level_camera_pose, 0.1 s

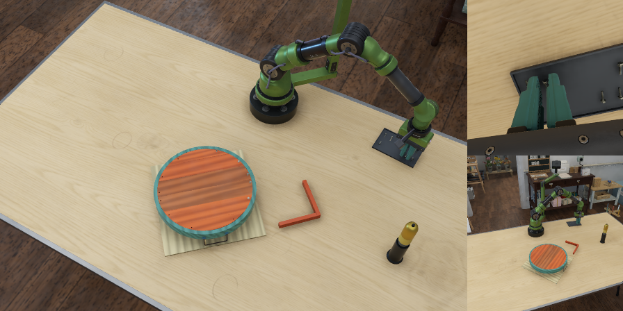R 554 1438 990, 0 100 0, -78 0 62, 11. Camera 1468, 0 83 56, 100 1 0
R639860497500600500422500562011

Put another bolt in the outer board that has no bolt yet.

R638862497500600500422500562011
